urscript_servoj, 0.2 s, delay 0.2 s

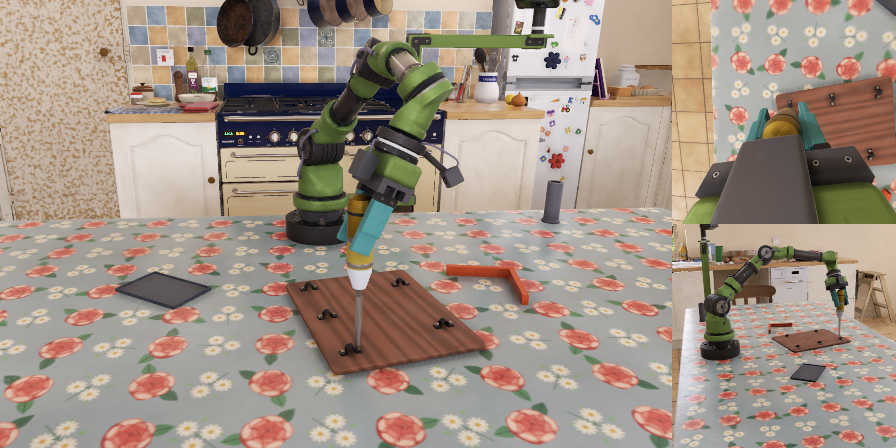R joints -26 48 -32 57 -29 89 56, 564 10 185, 12 -42 -90, -97 -22 -2, 41. Camera 1259 -83 433, -95 9 -31, 9 100 1
servoj([-0.4502, 0.8360, -0.5515, 0.9920, -0.5002, 1.5488, 0.9848])
rq_move(144)

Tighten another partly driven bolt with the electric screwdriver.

servoj([-0.4528, 0.8407, -0.5489, 1.0064, -0.4927, 1.5261, 1.0004])
rq_move(251)
